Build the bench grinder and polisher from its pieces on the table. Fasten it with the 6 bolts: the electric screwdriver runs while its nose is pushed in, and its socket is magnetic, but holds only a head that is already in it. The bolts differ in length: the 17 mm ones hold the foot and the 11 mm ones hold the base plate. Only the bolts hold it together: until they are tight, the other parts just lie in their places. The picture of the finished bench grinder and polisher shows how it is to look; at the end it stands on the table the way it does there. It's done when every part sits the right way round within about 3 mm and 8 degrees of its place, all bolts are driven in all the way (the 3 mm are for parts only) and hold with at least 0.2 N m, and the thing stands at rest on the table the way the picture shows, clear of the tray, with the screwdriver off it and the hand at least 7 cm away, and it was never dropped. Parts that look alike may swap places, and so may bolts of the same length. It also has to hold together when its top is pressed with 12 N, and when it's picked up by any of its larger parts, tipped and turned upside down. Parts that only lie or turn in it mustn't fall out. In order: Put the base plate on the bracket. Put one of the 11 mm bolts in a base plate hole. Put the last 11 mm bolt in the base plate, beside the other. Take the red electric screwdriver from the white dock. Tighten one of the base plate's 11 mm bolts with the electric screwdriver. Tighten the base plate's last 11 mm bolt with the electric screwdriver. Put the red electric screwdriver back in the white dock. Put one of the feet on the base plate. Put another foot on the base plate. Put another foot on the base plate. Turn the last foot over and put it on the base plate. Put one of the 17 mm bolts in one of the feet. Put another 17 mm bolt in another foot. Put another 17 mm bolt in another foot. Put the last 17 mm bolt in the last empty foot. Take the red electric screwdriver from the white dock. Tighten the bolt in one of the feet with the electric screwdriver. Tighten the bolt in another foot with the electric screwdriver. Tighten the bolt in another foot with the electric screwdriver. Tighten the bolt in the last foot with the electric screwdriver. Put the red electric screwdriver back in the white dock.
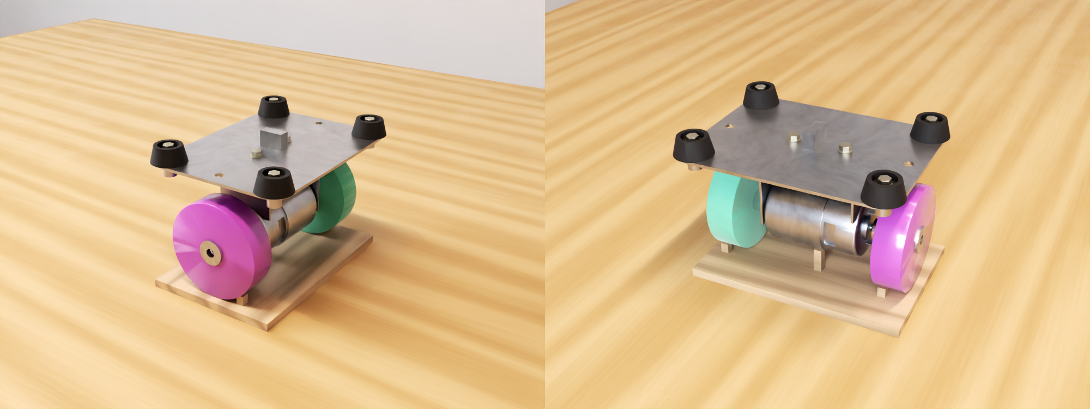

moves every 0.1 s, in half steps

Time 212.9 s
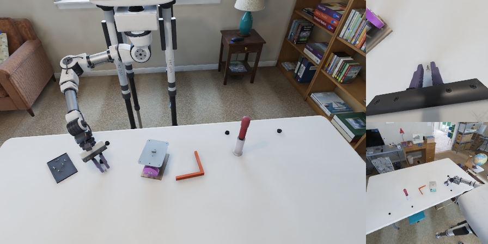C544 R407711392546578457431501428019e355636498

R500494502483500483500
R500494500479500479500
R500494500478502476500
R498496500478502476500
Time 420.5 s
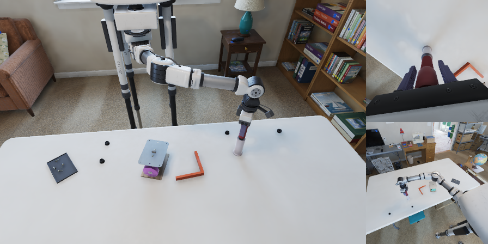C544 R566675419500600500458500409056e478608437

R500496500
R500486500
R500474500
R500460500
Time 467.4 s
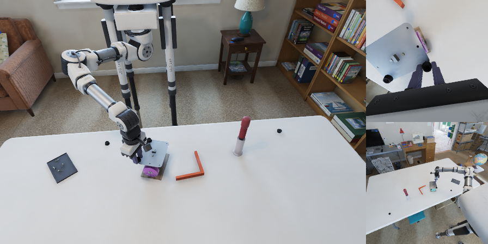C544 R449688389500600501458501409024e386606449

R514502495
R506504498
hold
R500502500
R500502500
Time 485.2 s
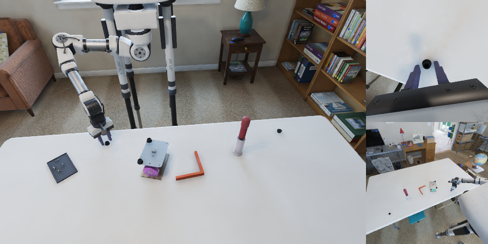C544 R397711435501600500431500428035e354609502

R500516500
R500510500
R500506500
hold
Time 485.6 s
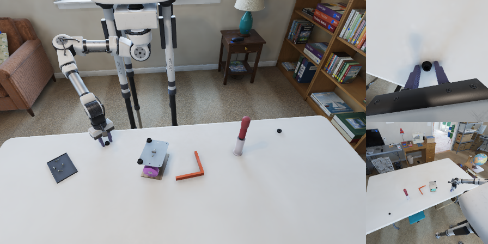C544 R397713434501600500431500428035e354610501

hold
hold
hold
R500502500
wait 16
R500500500500500500465
hold
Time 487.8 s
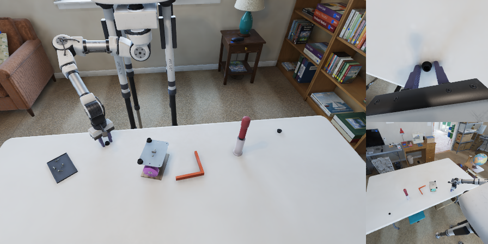C544 R397714434501600500431500428035e354611501

hold
hold
hold
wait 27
R500498500
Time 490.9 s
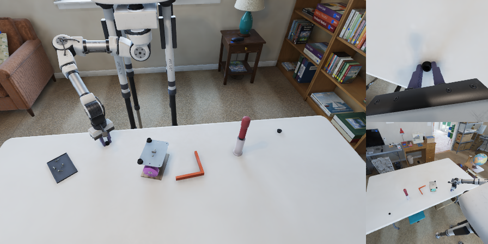C544 R397714434501600500431500428024e354611501

R500496500
R502492498
R508482497
R519472489500498500500
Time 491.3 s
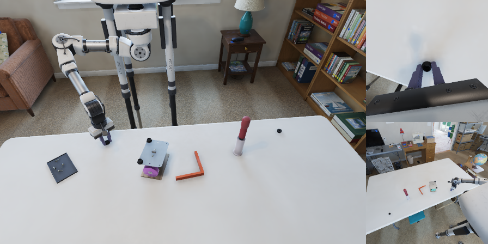C544 R398711434501600500431500428024e354609501

R532460478500496500500
R544452469500494500500
R555448462502492500500
R565448456500492500500
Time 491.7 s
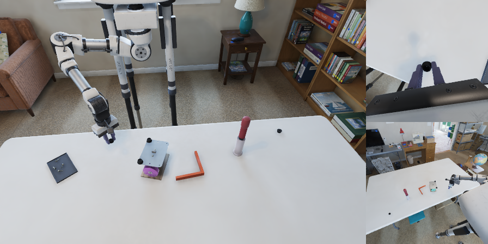C544 R408700427500600500435501424024e357605493

R572452451500492500500
R576454449500490500500
R578456447500490498500
R578462447500490498500
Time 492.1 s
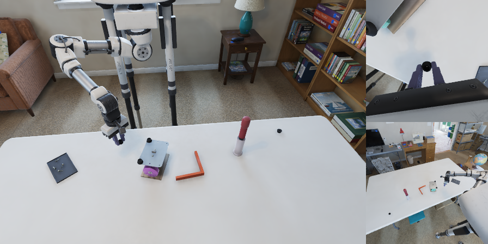C544 R425690415501600500440501420024e364602478

R580468447500490500500
R580472445500490500500
R582478444498488500500
R582484444498488500500
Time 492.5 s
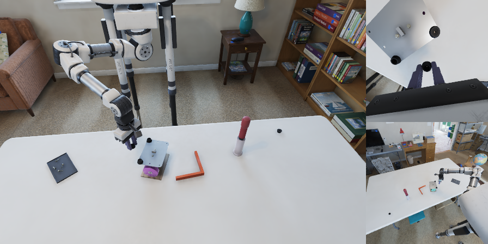C544 R443685403501600500447501415024e375601462

R584490446500490500500
R584496446500490500500
R582502446498490500500
R578508447498490500500
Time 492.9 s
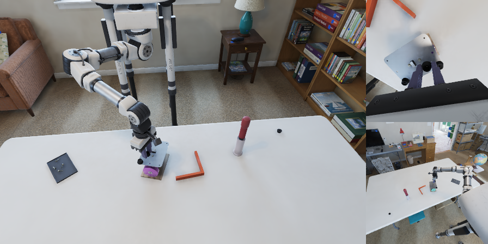C544 R461684392500600501454501411024e390604447

R567514455500490500500
R555516464500492500500
R536516474498496498500
R521514483498498498500
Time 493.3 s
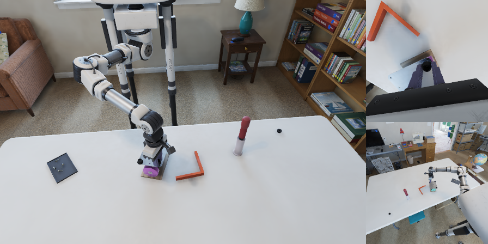C544 R471687384501600501458501409024e401608439

R509508493
R502506498
hold
hold
hold
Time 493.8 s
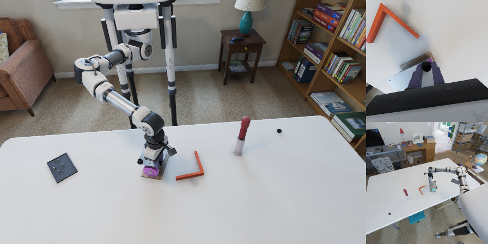C544 R472689384501600501458501409024e402609438

R500500500
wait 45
R498502500
R498504500
R498504502
R500504502
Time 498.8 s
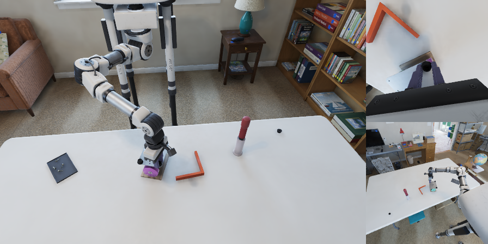C544 R472689384501600500458501409024e402610439

R500504500
R500504500
hold
R500502500
hold
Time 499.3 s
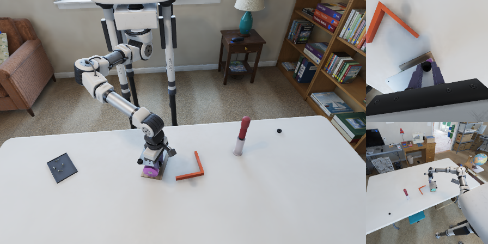C544 R472690384501600501458501409024e402610438

R500502500
hold
R500502500500500500515
R500500500500500500509
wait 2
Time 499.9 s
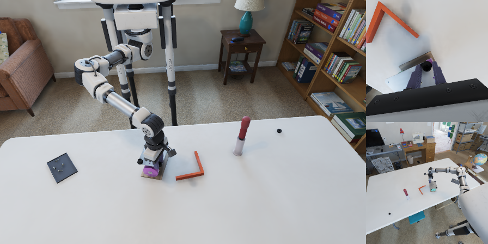C544 R472690384501600501458501409028e402610438

hold
hold
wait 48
R500498500
R500494500
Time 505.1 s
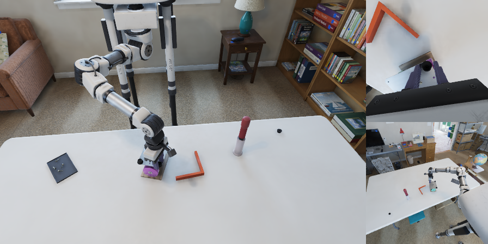C544 R472690384501600501458501409033e402610438

R500482500
R500470500
R500458500
R500452498
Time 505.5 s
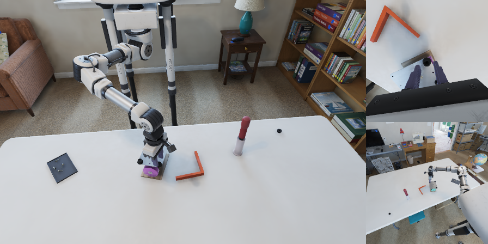C544 R472684384501600500458501409033e402607439

R500456500
R500464500
R500476500
R500488500
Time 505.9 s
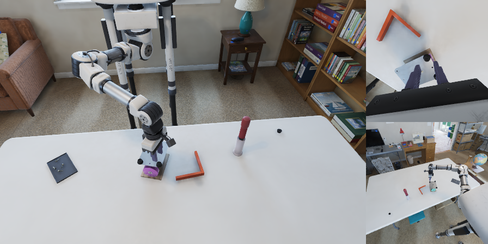C544 R471676384501600500458501409033e402603440

R500494500
hold
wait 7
B500501500
B499504500
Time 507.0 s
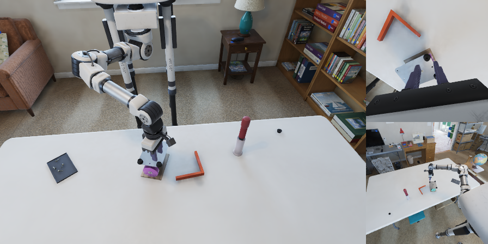C544 R472675384501600501458501409033e402603440

B497511500
R502500500 B495518500
B493524500
B491529500
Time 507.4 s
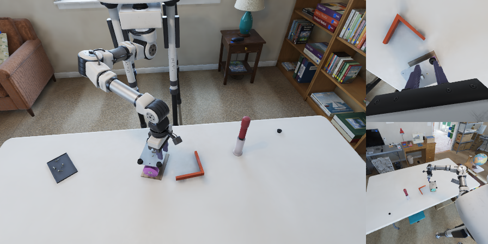C544 R478675387501600501458501409033e409603443

B490534500
B489537500
B489539500
B489540500
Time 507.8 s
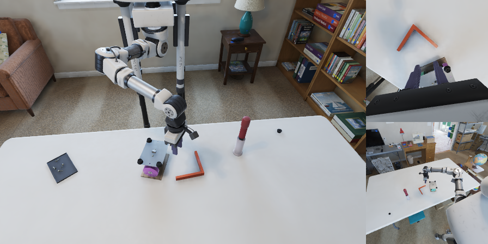C544 R494675393501600501458501409033e424603449

B489540499
B489539499
B490536500
B491532500
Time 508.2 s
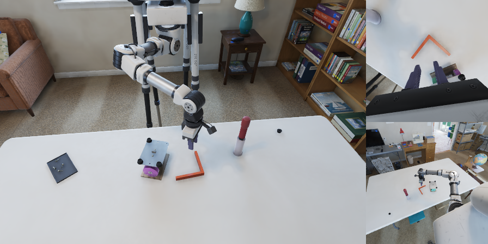C544 R508675398501600501458501409033e440603455

B492527500
B493522500
B495516500
B498509500
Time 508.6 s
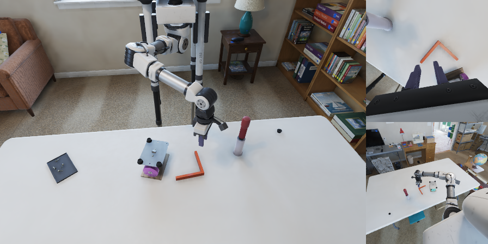C544 R520675403501600500458501409033e450603459

hold
hold
hold
hold
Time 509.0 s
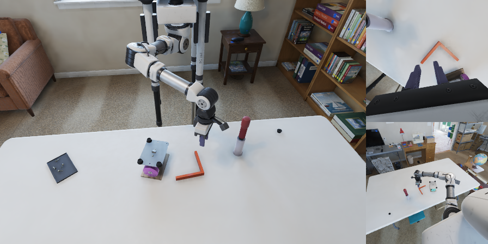C544 R520675403501600501458501409033e450603459

hold
hold
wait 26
R500498500
R500494500
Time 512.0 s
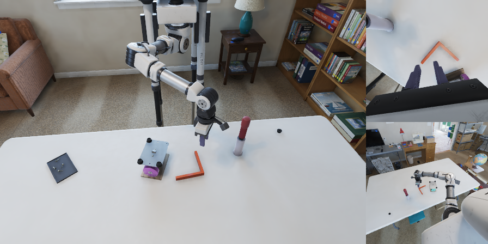C544 R520675403501600501458501409033e451603459

R502486502498498498500
R505482508498496496500
R513478521497492492500
R520478535495490488500
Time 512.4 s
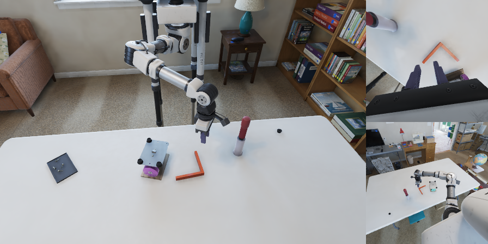C544 R522672405504600499461501408033e448601461

R530484554495486484500
R539492569495484482500
R549500579495484482500
R556504584495486482515
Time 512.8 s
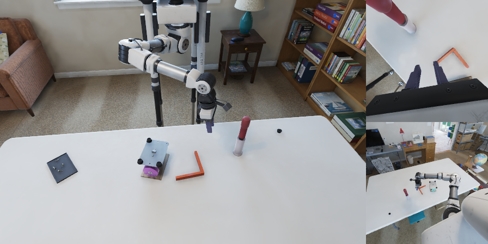C544 R530670419517598496472501404033e441601465

R562510584495488482500
R565514581497488484500
R571516575499488486500
R578516567499488486500
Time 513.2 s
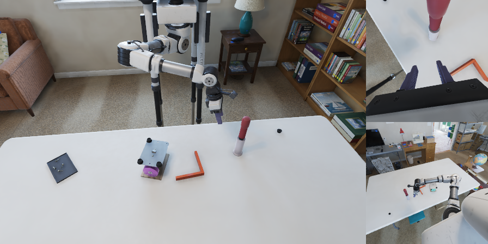C544 R542672435528596495480501402048e441604464

R586518558499488486500
R591520548499488484500
R594522538499488484500
R596522531499488486500
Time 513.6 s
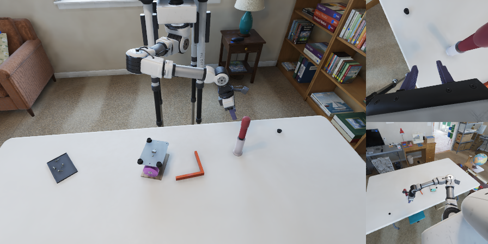C544 R564677448540592497490501401048e451610457

R599522521499490486500
R601522515499490486500
R602524509499490486500
R600528505499490486500
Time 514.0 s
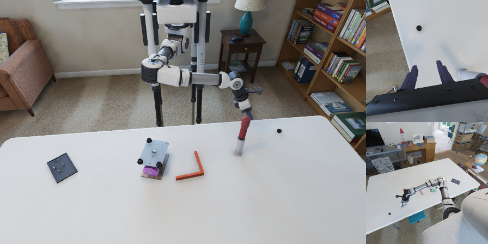C544 R586682451549587500498501400048e468617451

R600530503499488486500
R600530501499488484500
R598532501501488484500
R596538500501488482500
